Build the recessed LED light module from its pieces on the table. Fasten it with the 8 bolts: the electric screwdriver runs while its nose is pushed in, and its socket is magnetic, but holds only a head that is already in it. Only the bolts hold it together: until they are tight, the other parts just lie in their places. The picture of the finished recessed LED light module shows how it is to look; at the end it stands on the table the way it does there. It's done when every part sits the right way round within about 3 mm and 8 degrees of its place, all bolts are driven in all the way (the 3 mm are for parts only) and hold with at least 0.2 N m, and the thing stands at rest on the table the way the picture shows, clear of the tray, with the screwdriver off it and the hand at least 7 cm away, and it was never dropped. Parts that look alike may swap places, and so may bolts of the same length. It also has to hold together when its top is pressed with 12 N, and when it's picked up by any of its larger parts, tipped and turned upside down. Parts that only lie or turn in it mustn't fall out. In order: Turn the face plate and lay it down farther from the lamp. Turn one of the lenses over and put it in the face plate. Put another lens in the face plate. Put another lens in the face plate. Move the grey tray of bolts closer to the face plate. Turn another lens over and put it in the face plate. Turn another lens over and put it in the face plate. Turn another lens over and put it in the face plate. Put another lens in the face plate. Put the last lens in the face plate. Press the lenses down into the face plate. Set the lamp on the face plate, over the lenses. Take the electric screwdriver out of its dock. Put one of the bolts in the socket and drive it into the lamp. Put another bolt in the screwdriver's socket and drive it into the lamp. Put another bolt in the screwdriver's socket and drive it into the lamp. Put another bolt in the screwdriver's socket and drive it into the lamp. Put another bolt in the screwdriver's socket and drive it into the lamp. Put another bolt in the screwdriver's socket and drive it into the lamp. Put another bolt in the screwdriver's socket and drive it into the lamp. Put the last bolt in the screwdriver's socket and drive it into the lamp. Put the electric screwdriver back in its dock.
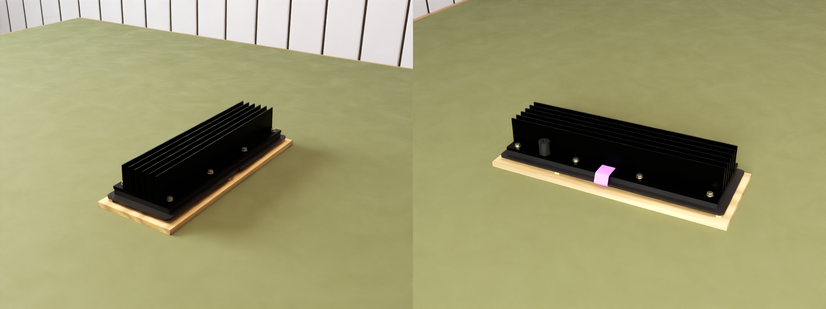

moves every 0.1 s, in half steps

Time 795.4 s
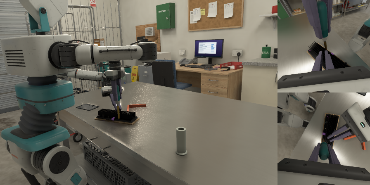C514 R467586545500600500544500590030e510517484 L466605555530564429408500461012e372548603

hold
hold
hold
hold
hold
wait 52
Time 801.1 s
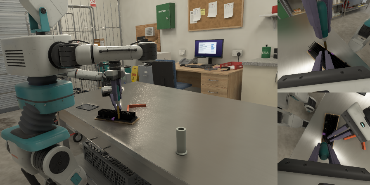C514 R467586545500600500544500590030e510517484 L466605555530564429408500461012e372548603

hold
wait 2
R500504500
R500498500
R500488500
R500480500
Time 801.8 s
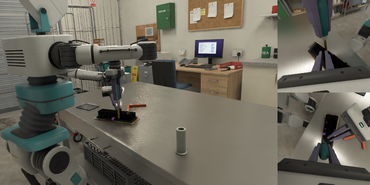C514 R467585545500600500544500590030e510517484 L467605555530564429408500461012e372548603

R499460498
R498448497500502500500
R497458502497508500500
R494480509497516500500
R494492515496522501500 L498498501
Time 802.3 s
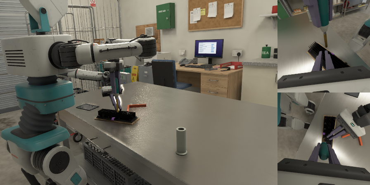C514 R466576546500600499550501587030e510513486 L467605555530564429408500461012e372548603

R496492515496522501500 L497488502
R494492515497520500500 L489478518507500502500
R491492514497522500500 L473476537514502505500e484458529
R489490526493540500500e489486536 L457484557522504509500
R487490542490560503500 L448494571527504513500
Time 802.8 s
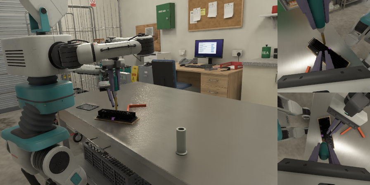C514 R464573552498600493576507565030e508511493 L459601565526574438407501462012e369540608

R484492552490570503500 L442500576530504513500
R484494552489572506500 L439504575530506513500
R485492554490570507500 L439502575530506513500
R487494552493568508500 L440500577531506512500
R486494548494568509500 L443500577531506512500
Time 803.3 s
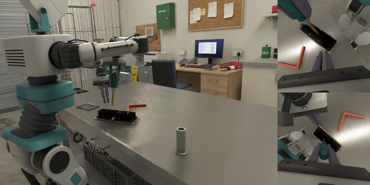C514 R460572567484598488599516502030e502510506 L443601586514591462406501467012e360528615

R485494544496570511500 L443500575531504512500
R484496539497570510500 L443500575531504512500
R485496536498568511500 L443502577531506512500
R482494533500568513500e508498487 L443506577531506512500
R480496530500568513500 L442510573533504511500
